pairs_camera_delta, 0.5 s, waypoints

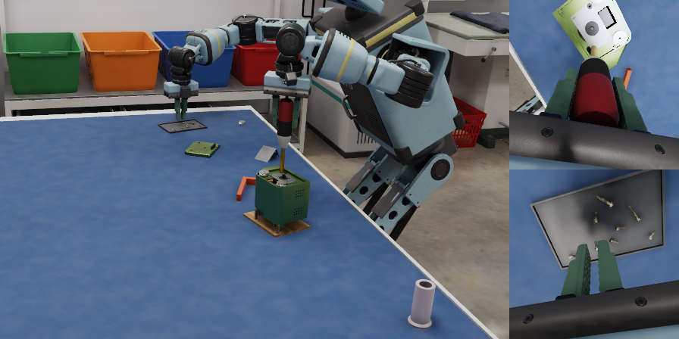R -259 -189 2479, -6 92 38, 86 -14 48, 10. L 76 -118 1762, -5 93 37, -98 -12 17, 37. Base. Camera 807, 5 -93 -37

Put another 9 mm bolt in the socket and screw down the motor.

R: position x=-1 y=+5 z=+1 rotation rx=+0.4 ry=+0.1 rz=-0.2 grip=+3 | L: position x=-1 y=+5 z=+2 rotation rx=+0.2 ry=+0.1 rz=-0.1 grip=-37
